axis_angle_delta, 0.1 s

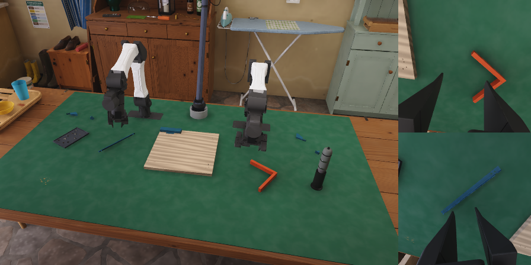R 318 -344 96, 12 -12 -99, -43 89 -15, 37. L 394 296 113, 2 -3 -100, 3 100 -3, 75. Camera 1441 267 916, -80 -15 -58, -18 98 0

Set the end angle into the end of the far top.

right position: -0.9 0.5 -1.2; rotation: -0.09 -0.39 -0.92 15.5; gripper: 2.9
left position: 0.0 0.0 0.0
